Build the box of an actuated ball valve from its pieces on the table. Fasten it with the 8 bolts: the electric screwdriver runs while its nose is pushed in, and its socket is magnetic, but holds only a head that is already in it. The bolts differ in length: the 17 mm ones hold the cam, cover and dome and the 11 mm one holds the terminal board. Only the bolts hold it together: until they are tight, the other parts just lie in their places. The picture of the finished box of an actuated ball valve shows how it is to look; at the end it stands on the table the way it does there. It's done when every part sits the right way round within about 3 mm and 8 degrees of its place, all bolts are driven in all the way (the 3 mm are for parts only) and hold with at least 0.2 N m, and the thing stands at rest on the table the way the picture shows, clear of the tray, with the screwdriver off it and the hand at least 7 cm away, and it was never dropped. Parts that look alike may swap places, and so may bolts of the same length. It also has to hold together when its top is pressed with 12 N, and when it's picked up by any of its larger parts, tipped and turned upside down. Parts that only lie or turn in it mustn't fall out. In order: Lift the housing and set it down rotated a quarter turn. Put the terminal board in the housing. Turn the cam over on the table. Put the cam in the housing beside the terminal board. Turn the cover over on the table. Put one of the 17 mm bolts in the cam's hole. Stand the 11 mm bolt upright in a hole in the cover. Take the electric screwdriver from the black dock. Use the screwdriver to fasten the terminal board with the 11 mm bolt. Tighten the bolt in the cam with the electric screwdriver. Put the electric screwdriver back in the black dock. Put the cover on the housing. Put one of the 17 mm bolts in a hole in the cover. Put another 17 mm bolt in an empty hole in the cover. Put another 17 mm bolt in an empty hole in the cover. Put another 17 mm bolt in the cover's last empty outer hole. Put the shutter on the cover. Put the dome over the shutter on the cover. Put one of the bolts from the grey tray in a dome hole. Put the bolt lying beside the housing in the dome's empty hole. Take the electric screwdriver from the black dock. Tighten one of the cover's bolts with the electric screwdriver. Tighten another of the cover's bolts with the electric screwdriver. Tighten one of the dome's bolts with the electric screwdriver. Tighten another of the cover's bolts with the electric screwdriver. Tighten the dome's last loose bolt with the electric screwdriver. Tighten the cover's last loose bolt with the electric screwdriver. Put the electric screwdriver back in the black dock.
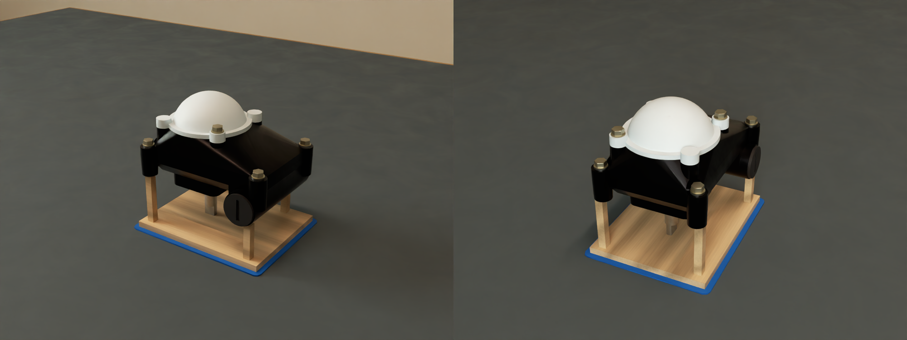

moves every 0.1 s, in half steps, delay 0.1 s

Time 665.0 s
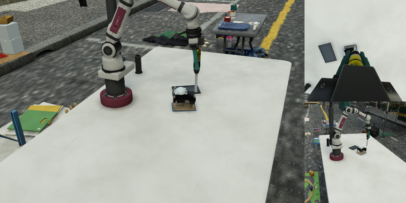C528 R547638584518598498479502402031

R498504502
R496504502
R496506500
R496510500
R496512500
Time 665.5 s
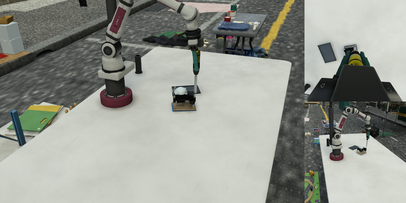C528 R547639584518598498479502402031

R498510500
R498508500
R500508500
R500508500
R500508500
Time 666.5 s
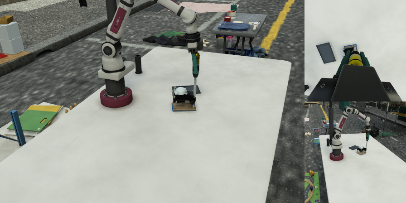C528 R546643584518598498479502402031

hold
hold
hold
hold
hold
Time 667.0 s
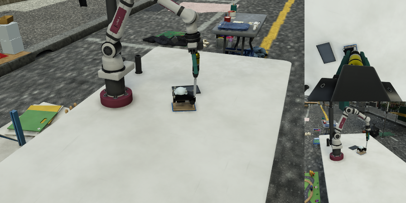C528 R546643584518598498479502402031

hold
hold
hold
R500502500
R500506500
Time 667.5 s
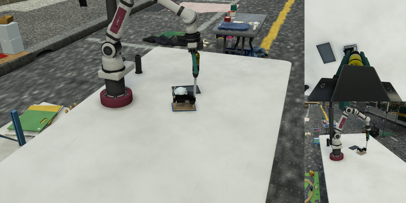C528 R546643584518598498479502402031

R500510500
R500510500
hold
hold
R500504500
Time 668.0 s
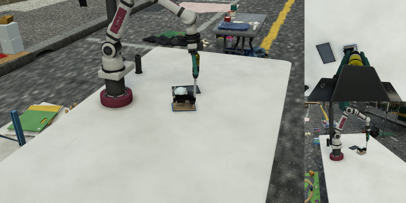C528 R546644584518598498479502402031

R500506500
R500508500
hold
R500506500
R500506500
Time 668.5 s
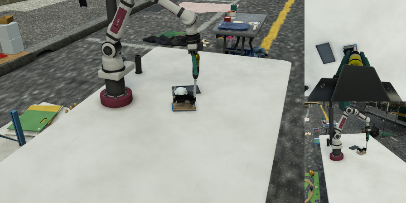C528 R546645584518598498479502402031

hold
R500506500
hold
hold
hold
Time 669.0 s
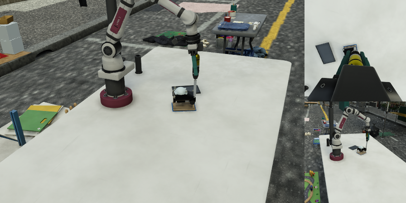C528 R546645584518598498479502402031

hold
hold
hold
hold
hold
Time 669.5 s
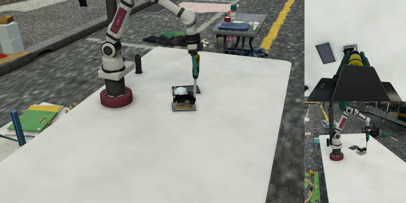C528 R546645584518598498479502402031

R500508500
hold
R500508500
R500508500
R500510500
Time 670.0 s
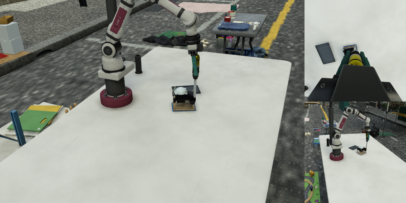C528 R546645584518598498479502402031

hold
R500508500
R500510500
hold
hold
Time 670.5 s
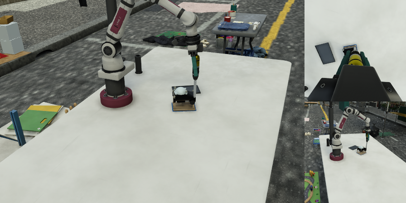C528 R546646584518598498479502402031

R500510500
hold
R500510500
hold
R500510500
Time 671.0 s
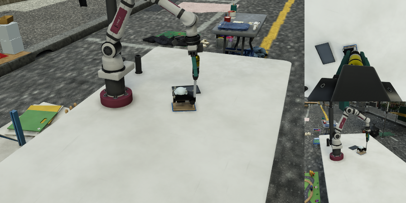C528 R546646584518598498479502402031

hold
R500510500
hold
R500510500
hold
